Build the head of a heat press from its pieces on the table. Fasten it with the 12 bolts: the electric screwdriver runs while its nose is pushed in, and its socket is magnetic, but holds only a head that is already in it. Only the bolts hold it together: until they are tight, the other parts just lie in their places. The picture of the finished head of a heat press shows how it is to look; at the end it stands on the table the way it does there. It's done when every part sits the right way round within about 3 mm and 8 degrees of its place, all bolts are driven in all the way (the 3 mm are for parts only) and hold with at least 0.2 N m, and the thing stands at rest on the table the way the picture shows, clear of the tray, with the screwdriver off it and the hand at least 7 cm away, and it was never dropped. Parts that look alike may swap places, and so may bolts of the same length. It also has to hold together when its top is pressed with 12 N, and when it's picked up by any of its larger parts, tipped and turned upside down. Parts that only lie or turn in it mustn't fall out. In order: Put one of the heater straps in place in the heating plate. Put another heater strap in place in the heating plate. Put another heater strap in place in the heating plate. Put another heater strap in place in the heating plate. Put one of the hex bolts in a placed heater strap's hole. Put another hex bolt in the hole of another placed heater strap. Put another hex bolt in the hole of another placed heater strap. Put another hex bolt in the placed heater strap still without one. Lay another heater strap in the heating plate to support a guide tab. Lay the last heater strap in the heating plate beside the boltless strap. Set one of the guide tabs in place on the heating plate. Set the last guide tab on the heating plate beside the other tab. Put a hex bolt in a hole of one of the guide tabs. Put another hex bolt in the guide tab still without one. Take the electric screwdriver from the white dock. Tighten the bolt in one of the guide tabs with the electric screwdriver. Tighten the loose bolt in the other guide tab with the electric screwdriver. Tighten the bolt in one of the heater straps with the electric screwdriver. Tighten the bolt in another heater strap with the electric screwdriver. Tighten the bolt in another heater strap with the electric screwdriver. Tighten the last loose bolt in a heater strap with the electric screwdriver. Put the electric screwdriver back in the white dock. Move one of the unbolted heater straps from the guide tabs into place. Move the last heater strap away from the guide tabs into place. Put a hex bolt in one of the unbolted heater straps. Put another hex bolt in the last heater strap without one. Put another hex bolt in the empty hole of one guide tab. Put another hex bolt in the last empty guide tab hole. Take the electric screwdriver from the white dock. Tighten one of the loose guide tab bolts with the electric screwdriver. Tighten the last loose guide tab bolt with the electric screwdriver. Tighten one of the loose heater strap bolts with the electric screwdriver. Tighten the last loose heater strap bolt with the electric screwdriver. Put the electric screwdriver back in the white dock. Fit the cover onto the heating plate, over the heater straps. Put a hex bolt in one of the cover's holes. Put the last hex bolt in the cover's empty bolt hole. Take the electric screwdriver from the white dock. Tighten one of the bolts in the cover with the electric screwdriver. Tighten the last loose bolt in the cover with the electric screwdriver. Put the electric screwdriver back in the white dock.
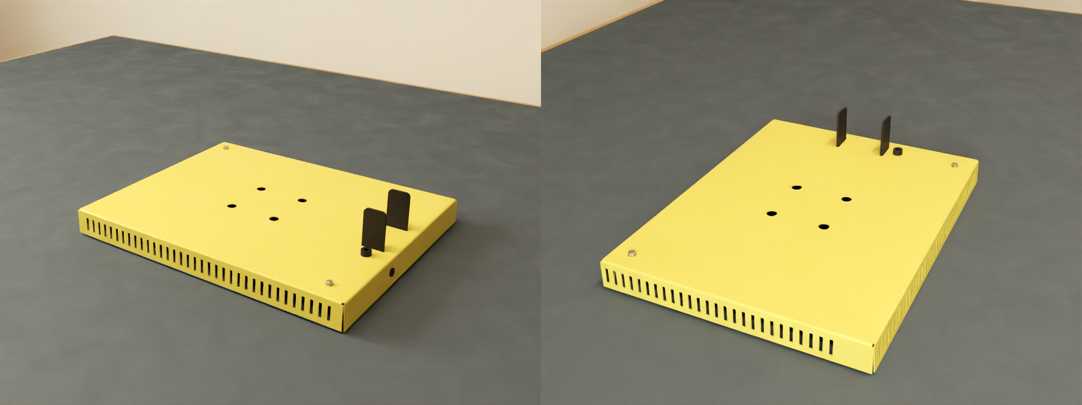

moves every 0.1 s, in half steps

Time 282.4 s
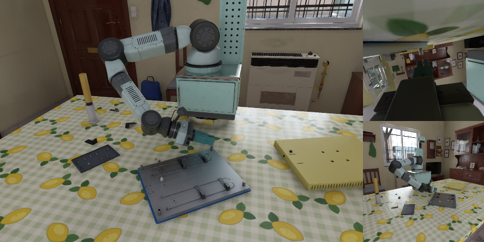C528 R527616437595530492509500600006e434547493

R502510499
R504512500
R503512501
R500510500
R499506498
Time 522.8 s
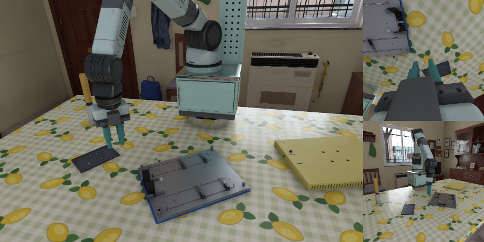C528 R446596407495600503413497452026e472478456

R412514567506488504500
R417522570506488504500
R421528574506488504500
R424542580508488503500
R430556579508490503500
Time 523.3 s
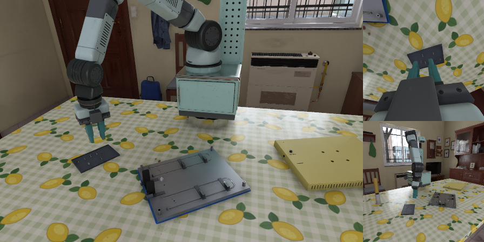C528 R426604426492599508418498442026e461482464

R437570576507490501500
R449570568505490502500
R462566556504492500500
R475556537503496501500
R487542519
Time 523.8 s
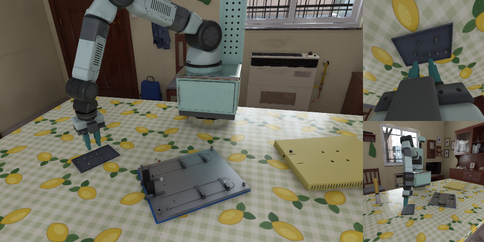C528 R415620440491599512422500437026e452493467

R496526506
R501514502
R501508502
hold
hold
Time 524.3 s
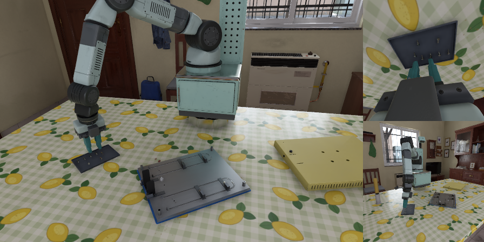C528 R415623441490599512422500437026e451496466

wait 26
R500502500500498500488
R498504501
R497508503500496500500
R497512503500494500500
R500514504
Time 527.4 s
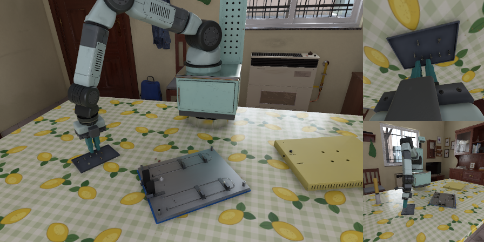C528 R415624441490599511423500436014e450497466

R499514503
R497510503500498500500
R496508502
R498508501
hold
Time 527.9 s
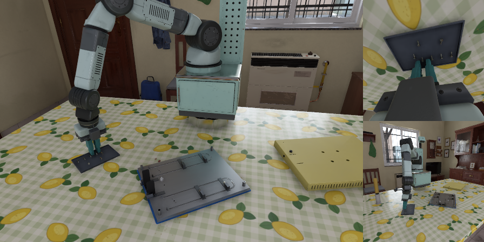C528 R414628442490599511425500434014e449499466

R502504499
R502504499500500500486
hold
hold
hold
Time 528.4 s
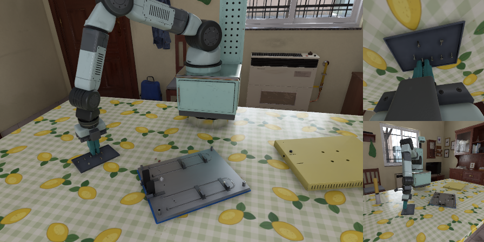C528 R415628442490599511425500434006e449499466

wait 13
R501502502
R501500502
R500498500
R498492501
R503484497500502500500
R514478492498508501500
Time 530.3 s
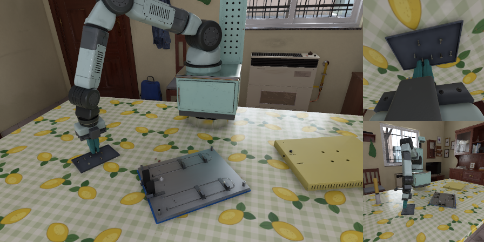C528 R415626442490599511424500435006e450498466

R533470481496518502500
R555460471495532502500
R576454460493544503500
R590452451491554504500
R600456449489558505500
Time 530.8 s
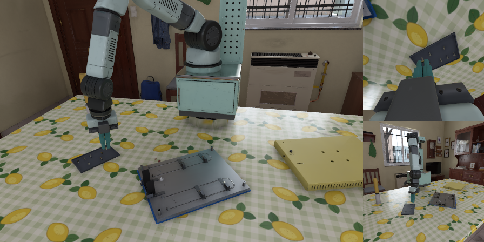C528 R432615432490599508406494466006e461487459

R605462456491560504500
R603472465490560502500
R603478470489560500500
R603480476491560500500
R604484483490560498500
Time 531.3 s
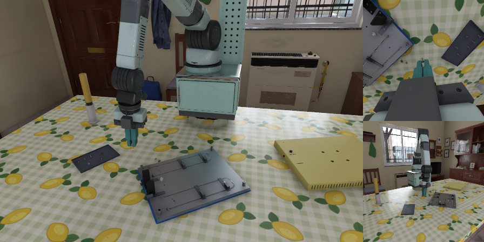C528 R459608424492600505402491519006e482476449

R604488487490560491500
R605492491487558480500
R609494495486560464500
R611496503486560449500
R609494509490560437500
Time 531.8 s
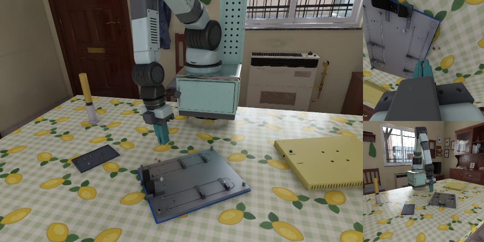C528 R487607423518598493427518566006e482472454

R606494512494558428500
R605494515505554423500
R600496519517548420500
R596502525530544419500e392618548
R591510532541538419500
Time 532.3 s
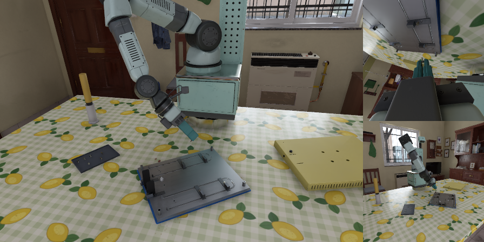C528 R513606428570569485485536592006e451492470

R583516535547530423500
R570520535548522431500
R553522531542512446500
R537526523531506462500
R520526515519502479500
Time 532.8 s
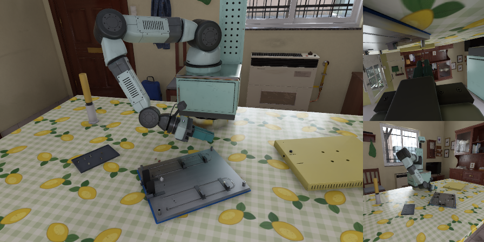C528 R527612436594532491509502600006e441521468

R508522508
R503516501
R500510500
R497506499500500500500
hold
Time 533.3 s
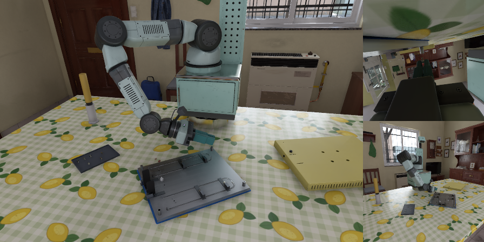C528 R527615436595531492509500600006e441526467

hold
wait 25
R503502501
R503506501
R503510501
R501512502
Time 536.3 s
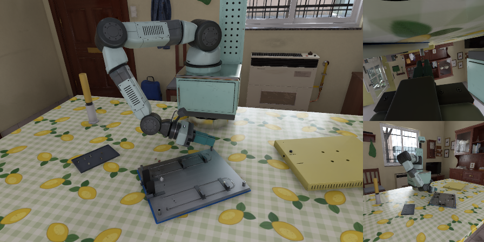C528 R528616436595531492509500600006e441527467

R501512502
R501510502
R500506500
R500504500
hold
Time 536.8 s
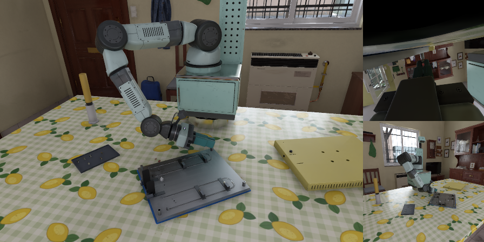C528 R528618436595531492509500600006e441529467

R500502500
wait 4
R500500500500500500514
R500500500500500500507
hold
hold
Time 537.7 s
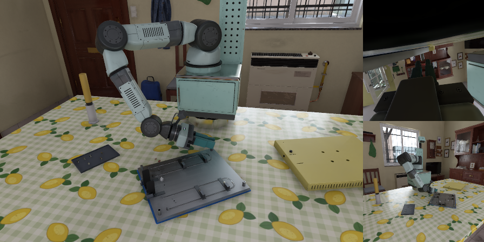C528 R528618436595531492509500600013e441529467

hold
hold
hold
hold
hold
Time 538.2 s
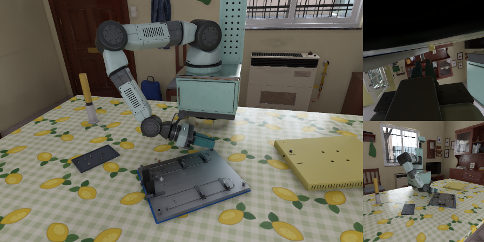C528 R528618436595531492509500600013e441529467

hold
hold
hold
hold
hold
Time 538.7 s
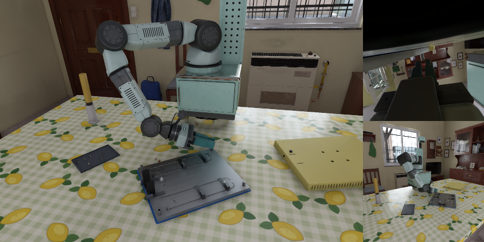C528 R528618436595531492509500600013e441529467

hold
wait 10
R500498500
R500494500
R500490500
R501488502503502501500
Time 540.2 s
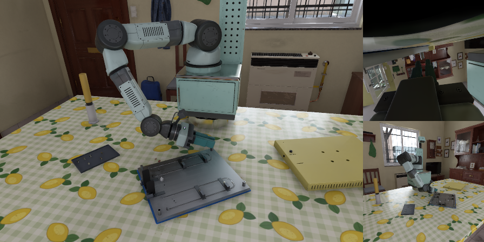C528 R528617436595531492509500600013e441528467

R501486502508504508500
R501488502517506519504
R500494500530512533500
R500502500542520545500
R498504501548530555497
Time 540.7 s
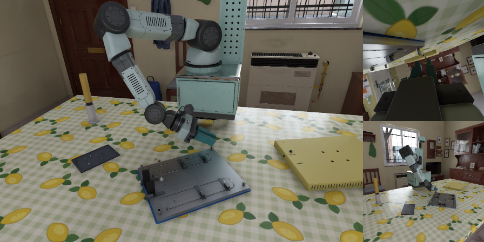C528 R528615437588547492517486598017e447513462

R495506504551536561500
R493506505549544566500
R493506503543550568500
R491504504537554569500e564452463
R489500505529554566500e558474459
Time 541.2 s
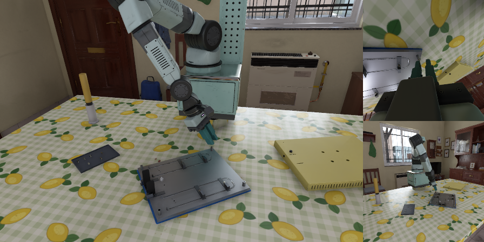C528 R527617437541591496568472568014e465492451

R489500505520552561500
R491500504513544553500
R495504502506530539500
R496506502502518523500
R498508501500510511500
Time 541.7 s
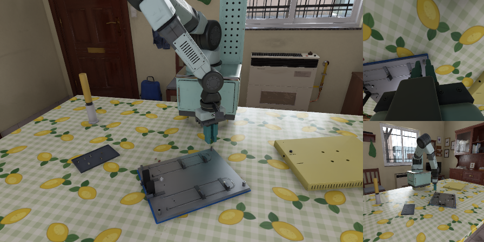C528 R525617439503600500592498540014e478492440

R500508500
hold
R500504500
hold
hold
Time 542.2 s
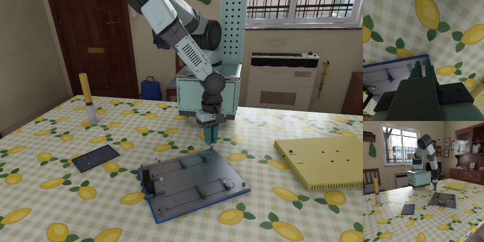C528 R525619439500600500593500537014e478493439

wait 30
R500502500
R501506497500500500497
R501510497500500500507
R502512499
R500510500
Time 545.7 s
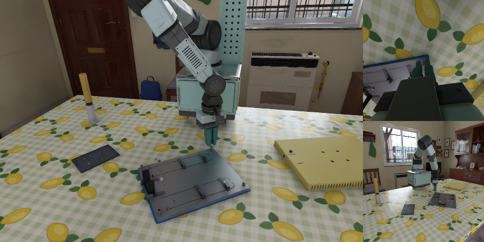C528 R525620438500600500593500537011e478495438

R502508499
hold
R502502499
R500502500
hold
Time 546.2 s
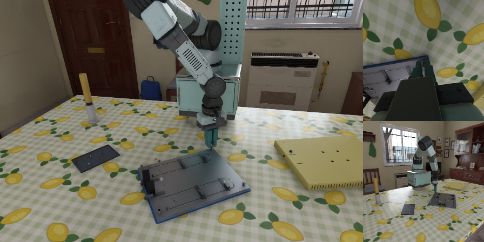C528 R525622438500600500593500537011e478497437

hold
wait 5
R500500500500500500497
hold
hold
R500500500500500500497
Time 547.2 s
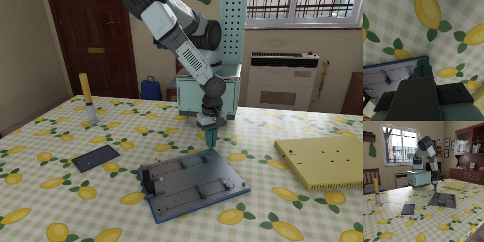C528 R525622438500600500593500537006e478497437

hold
hold
hold
R500502500
R500502500500500500508
R500504500
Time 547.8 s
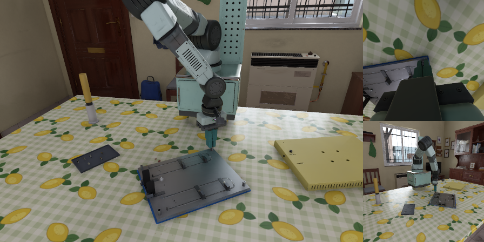C528 R525622438500600500593500537005e477497437

hold
hold
R500502500500500500508
hold
hold
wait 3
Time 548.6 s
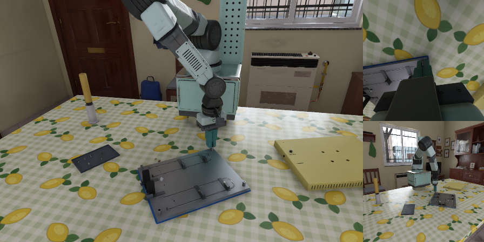C528 R525622438500600500593500537006e477497437

hold
hold
hold
hold
hold
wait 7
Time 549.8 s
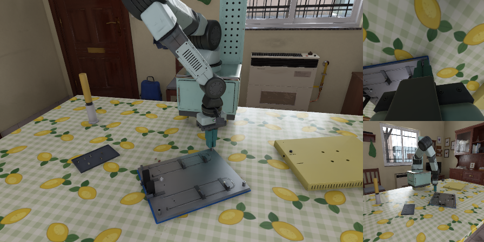C528 R525622438500600500593500537006e477497437

hold
hold
hold
hold
hold
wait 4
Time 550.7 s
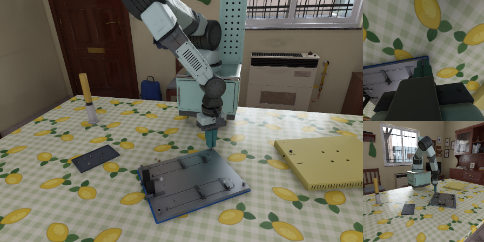C528 R525622438500600500593500537006e477497437

hold
hold
R500502500502500499490
R500498500
R500494500
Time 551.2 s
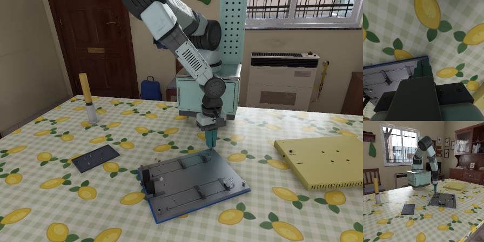C528 R525622438501600500593499537005e478497438

R500486500
R499480498499498503500
R495476493499500507500
R489478485499500513500
R482482473502500523500
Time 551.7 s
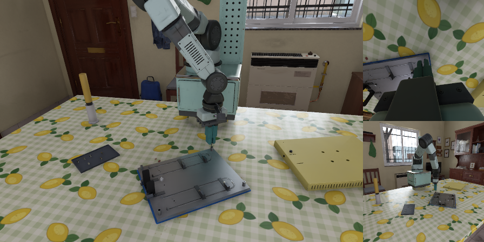C528 R524617437496600500593504537005e481491439

R472486462502500534500
R465488456503500540500e567494473
R460488454502500545500
R459488452503500547500
R461490452501500541500
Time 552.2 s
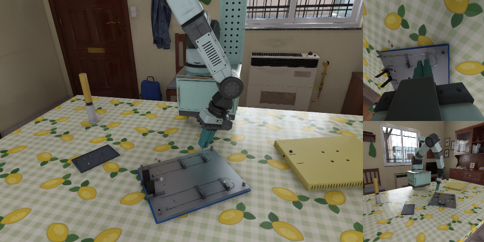C528 R516614428466594502587531538005e498489432

R462492449492498527500
R463494446481496511500e496498502
R464494444468492492500
R464494439455488478500
R467492440448484471500e415484544
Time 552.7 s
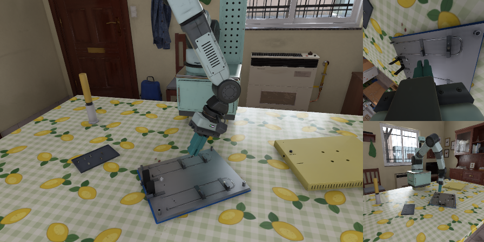C528 R507612414455588487582547534005e496487434

R468490442444484468500
R467490445447484469500
R466488447459486472500
R462490453479492477500
R456494460503496483500
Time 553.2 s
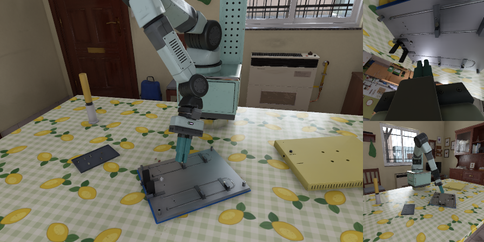C528 R497610398482583446589537526005e471490446

R450500472529498487500
R456498480541500488500
R472494486533500490500
R485494487519500494500
R491508500515500495500
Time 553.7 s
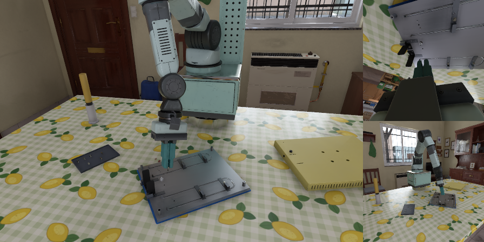C528 R487609393491594467592521534005e487479444

R491512504518500496500
R488498492
R488484477507500497500e632510461
R485490487510502498500
R483496492518500496500
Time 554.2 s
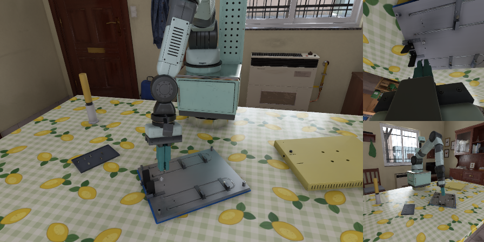C528 R485609391494597478592514536005e516481434

R471500489528500494500
R466504487534500492500
R471508493527500492500
R484512498515500495500
R493514499
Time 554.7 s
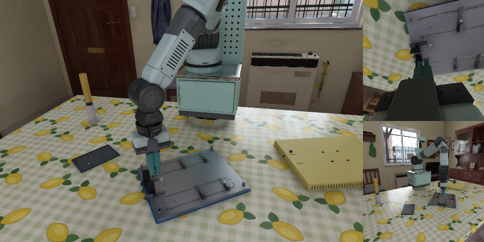C528 R479610389500600499593500537005e524493426

R497514499502500499500
R498510501
R501508502
hold
hold
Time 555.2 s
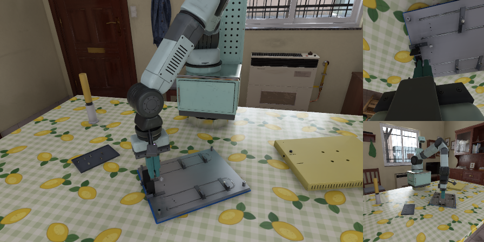C528 R478612389500600500593500537005e523495425

hold
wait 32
R497506499
R495516498
R492530497
R489540494
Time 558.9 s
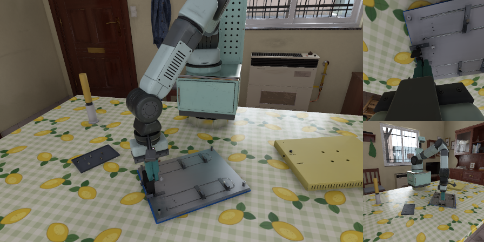C528 R477616388500600500593500537005e522498424

R489540496
R492534497
R496522500
R497514499
R500508500
